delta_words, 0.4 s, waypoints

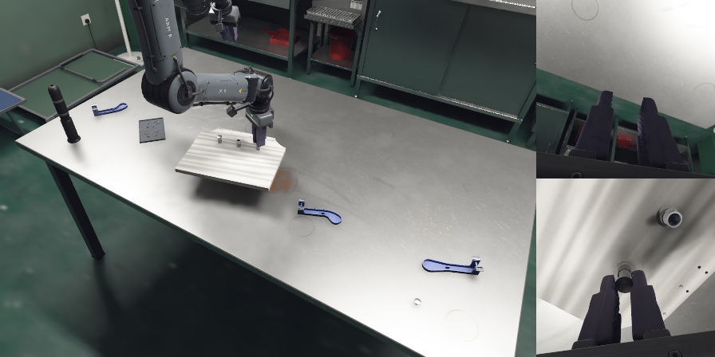R -23 778 1029, 0 100 0, -49 0 87, 16. L -134 581 1396, 11 91 41, -97 0 25, 27. Base. Camera 900, 1 68 74, 100 -1 0

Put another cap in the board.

R down 3 close 16
